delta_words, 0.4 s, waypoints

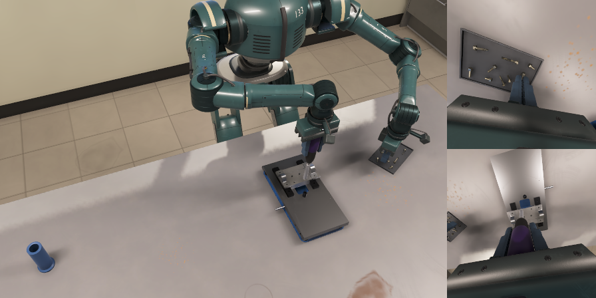R 255 890 785, 0 100 0, -93 0 -36, 35. L 552 1067 899, -1 100 0, -59 -1 -81, 3. Base. Camera 1091, 0 75 66, 100 0 0

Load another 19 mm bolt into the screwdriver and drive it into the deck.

R right 26 up 66 away 20 tipaway 0 close 35 L left 31 up 37 near 3 tipnear 10 cw 23 tipleft 13 close 3 B500500500
